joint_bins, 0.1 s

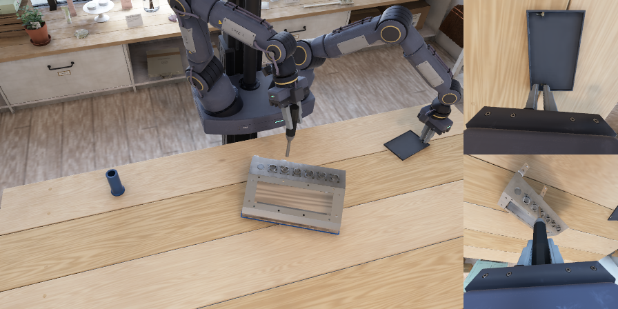R joints -38 18 -2 94 -23 59 20, 456 -20 311, 34 15 -93, -39 92 0, 28. L joints 24 42 -34 79 12 50 47, 405 569 27, 0 0 -100, -98 -19 0, 10. Torso joints 457. Base. Camera 1204 -411 1092, -64 17 -75, 27 96 -1

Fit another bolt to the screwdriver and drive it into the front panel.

128 128 128 128 128 128 128 0 129 128 128 128 129 127 128 23 128 128 128 128
